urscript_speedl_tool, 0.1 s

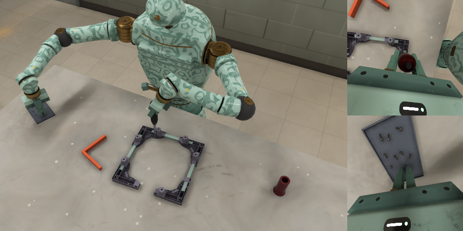R -654 1112 1020, 0 100 0, 83 -1 55, 7. L -91 958 883, -39 90 19, 44 0 90, 32. Base. Camera 1134, 0 74 67, 100 0 0

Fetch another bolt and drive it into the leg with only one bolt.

speedl(in_tool([0.005, -0.002, 0.020, 0.00, 0.00, 0.00]), a=5) # right
rq_move(235) # right
speedl(in_tool([-0.004, 0.001, 0.006, 0.00, 0.00, 0.00]), a=5) # left
rq_move(205) # left
set_base([0.000, 0.000, 0.00])
